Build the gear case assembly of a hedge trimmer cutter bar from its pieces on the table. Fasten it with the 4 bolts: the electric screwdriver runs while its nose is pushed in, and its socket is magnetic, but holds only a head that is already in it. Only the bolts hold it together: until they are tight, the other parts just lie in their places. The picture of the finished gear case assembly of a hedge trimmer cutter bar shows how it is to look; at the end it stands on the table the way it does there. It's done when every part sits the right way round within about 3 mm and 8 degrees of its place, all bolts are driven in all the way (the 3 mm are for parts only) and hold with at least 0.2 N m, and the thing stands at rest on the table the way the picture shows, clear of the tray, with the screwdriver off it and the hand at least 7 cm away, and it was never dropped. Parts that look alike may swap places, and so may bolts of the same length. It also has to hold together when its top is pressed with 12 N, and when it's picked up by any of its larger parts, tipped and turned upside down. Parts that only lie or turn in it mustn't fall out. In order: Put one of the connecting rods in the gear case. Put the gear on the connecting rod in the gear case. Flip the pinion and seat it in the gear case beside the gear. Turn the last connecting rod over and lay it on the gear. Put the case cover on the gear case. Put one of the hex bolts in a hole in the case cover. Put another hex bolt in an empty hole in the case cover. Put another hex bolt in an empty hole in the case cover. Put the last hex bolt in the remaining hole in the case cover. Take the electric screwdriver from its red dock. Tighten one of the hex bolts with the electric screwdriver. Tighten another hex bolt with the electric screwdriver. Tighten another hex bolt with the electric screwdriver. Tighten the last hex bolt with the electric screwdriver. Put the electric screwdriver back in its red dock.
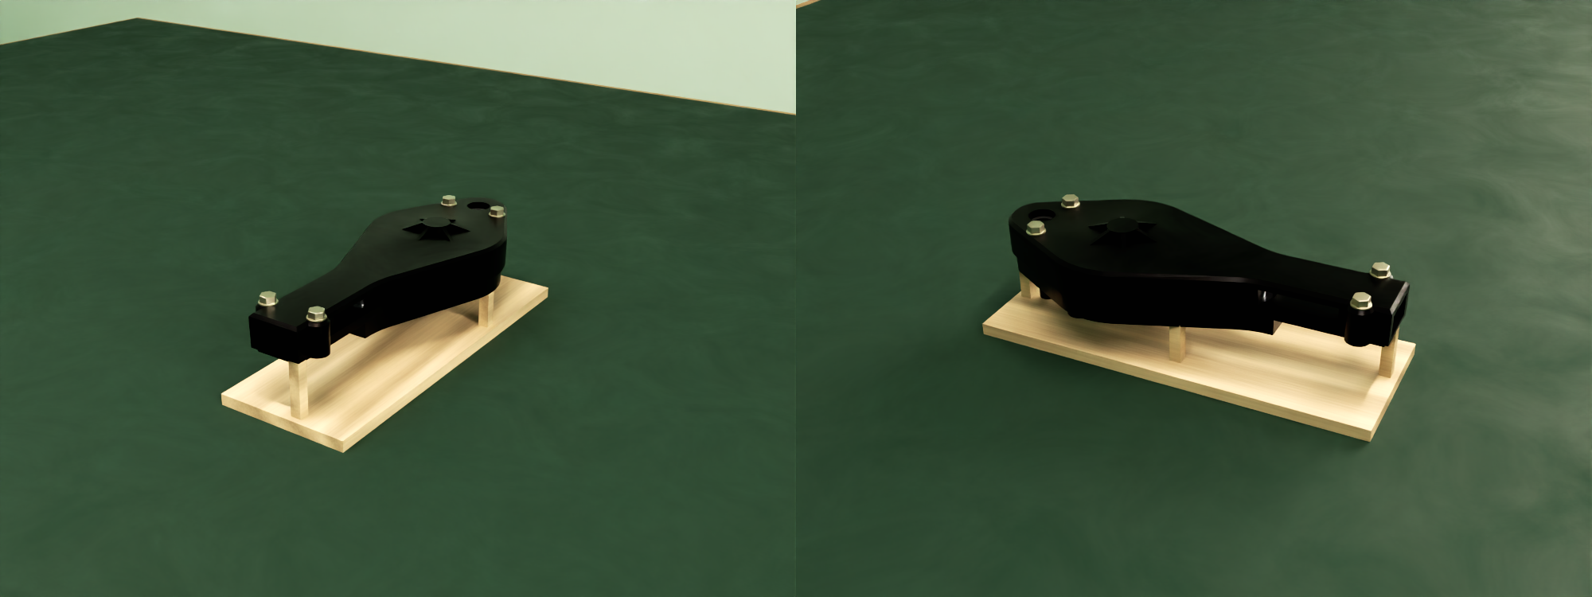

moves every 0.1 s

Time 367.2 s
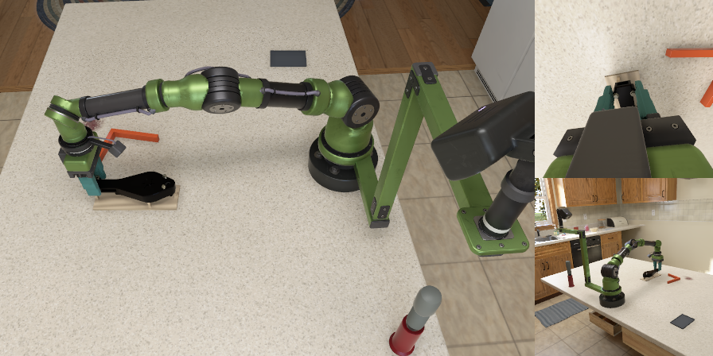C550 R402711420500600500500500600040e478642422

hold
R500500501500500500493
hold
hold
hold
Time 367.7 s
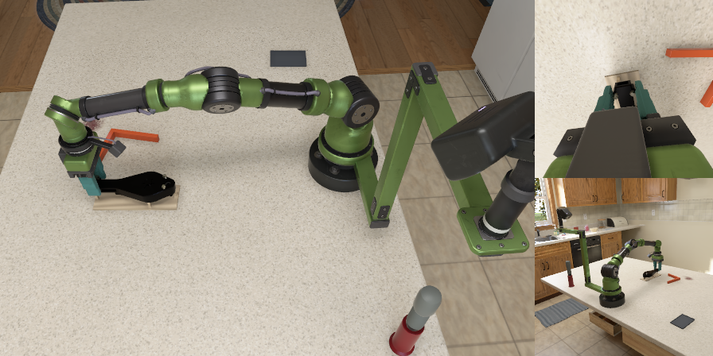C550 R402711420500600500500500600040e478642422

hold
R500500500500500500514
R500500500500500500512
hold
hold
